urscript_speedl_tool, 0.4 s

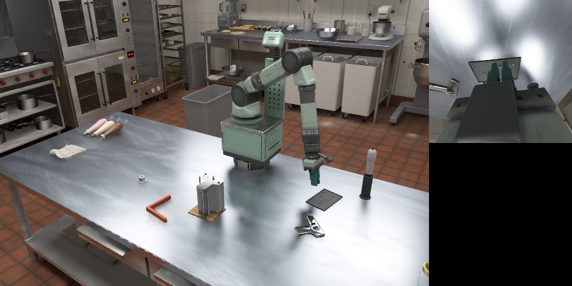R 420 887 1419, 13 98 -11, 67 -1 74, 11. Camera 947, -2 43 90, 100 4 0

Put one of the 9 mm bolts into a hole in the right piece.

speedl(in_tool([-0.029, 0.004, 0.004, -0.15, 0.01, -0.65]), a=5)
rq_move(226)
